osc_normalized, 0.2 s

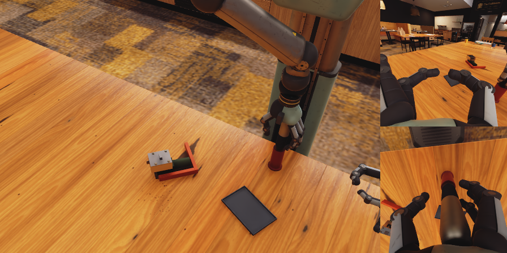R 309 57 895, -1 -2 -100, 1 100 -2, 78, tips 0 -39 145, 23 39 146, 0 56 147, -23 38 146. L 454 307 972, 64 -77 0, -77 -64 0, 15, tips 0 18 129, 23 -103 129, 0 -15 131, -23 -102 129. Base. Camera 1121 245 1679, -61 -39 -69, -54 84 0

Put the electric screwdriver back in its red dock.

[0.000, 0.000, 0.000, 0.000, 0.000, 0.000, -0.19, 0.000, 0.000, 0.000, 0.000, 0.000, 0.000, 0.000, -0.008, 0.000, 0.000, 0.000, 0.000, 0.000, 0.000, 0.000, 0.000, 0.000, 0.000, 0.75, 0.000, 0.000, 0.000, 0.000, 0.000, 0.000, 0.000, 0.000, 0.000, 0.000, 0.000, 0.000, 0.000, 0.000, 0.000]
